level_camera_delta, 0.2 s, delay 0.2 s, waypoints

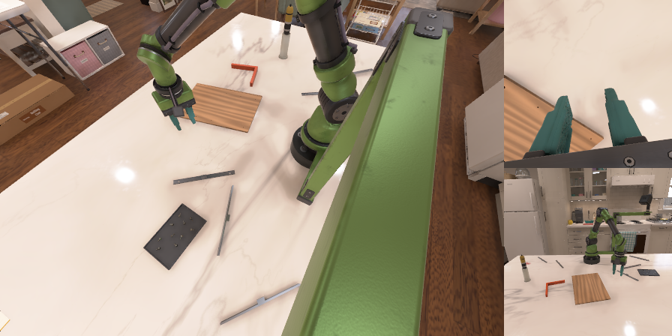R -218 431 421, -5 100 7, -82 0 -57, 40. Camera 530, 0 87 50, 100 0 0

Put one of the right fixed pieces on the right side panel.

R540510410494530497500
